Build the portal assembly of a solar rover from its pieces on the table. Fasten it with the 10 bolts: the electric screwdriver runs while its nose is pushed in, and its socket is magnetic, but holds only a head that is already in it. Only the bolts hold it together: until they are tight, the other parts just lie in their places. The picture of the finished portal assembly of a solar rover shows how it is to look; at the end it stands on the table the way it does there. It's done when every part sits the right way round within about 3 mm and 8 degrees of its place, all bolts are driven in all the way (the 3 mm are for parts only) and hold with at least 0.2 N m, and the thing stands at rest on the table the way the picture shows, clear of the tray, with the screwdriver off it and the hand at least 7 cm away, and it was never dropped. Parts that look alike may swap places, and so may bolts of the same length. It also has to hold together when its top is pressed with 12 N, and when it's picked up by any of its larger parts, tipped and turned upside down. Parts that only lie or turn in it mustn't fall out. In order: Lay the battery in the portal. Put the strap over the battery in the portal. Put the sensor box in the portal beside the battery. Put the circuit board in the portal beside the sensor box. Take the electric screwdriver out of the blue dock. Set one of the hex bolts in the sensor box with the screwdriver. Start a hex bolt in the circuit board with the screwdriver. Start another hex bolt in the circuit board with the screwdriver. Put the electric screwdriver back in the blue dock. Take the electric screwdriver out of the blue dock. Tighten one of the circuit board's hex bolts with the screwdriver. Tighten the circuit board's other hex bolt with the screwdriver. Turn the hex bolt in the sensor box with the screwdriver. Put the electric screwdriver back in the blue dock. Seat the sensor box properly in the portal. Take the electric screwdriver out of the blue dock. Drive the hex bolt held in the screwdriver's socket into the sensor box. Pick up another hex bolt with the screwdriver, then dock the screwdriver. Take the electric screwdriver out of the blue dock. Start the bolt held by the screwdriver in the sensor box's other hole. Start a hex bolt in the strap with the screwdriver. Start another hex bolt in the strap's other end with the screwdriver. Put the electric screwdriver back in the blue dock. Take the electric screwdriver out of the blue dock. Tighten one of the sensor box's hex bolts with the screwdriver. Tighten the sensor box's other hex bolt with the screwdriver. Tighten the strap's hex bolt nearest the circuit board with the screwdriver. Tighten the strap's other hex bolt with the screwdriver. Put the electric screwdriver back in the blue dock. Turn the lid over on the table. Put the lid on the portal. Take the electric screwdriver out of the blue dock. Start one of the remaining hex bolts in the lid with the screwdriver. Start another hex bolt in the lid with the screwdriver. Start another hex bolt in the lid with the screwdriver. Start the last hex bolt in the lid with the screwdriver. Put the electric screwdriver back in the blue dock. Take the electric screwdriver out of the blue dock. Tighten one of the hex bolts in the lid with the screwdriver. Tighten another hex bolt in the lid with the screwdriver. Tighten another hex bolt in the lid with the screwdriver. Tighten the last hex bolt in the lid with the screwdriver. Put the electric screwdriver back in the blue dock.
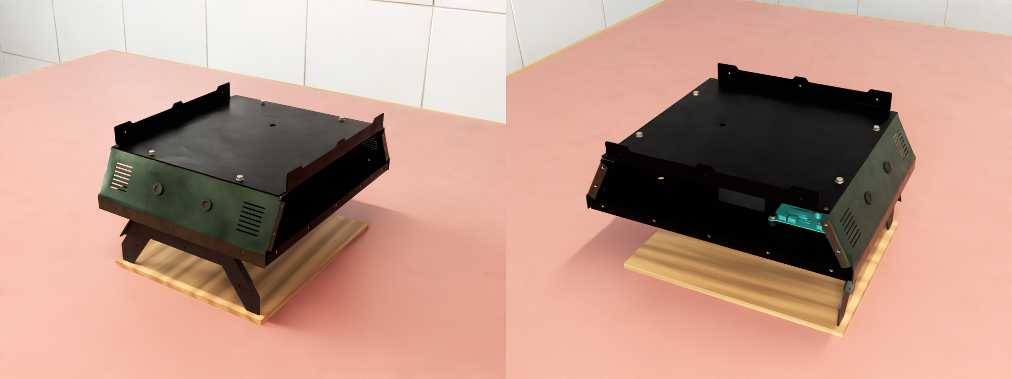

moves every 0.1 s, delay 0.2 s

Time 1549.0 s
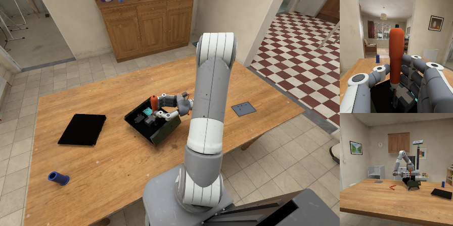C553 R485643366402496482482500598023t500474675i530520677m500520678r470520678e534555344

hold
R500502500
hold
hold
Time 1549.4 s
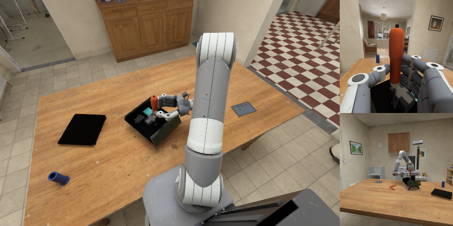C553 R485643366402496482482500598023t500474675i530520677m500520678r470520678e534555344

hold
hold
hold
hold
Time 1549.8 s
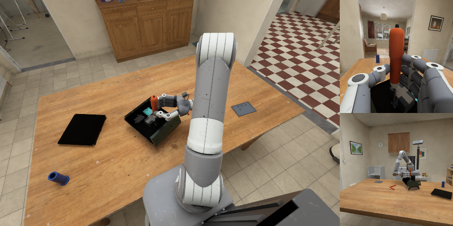C553 R485643366402496482482500598023t500474675i530520677m500520678r470520678e534555344

hold
hold
hold
hold
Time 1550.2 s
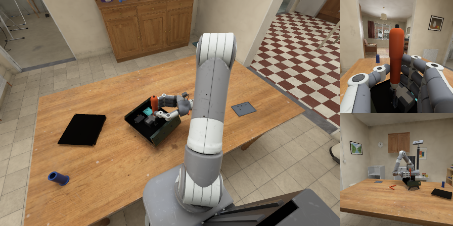C553 R485643366402496482482500598023t500474675i530520677m500520678r470520678e534555344

hold
hold
hold
hold
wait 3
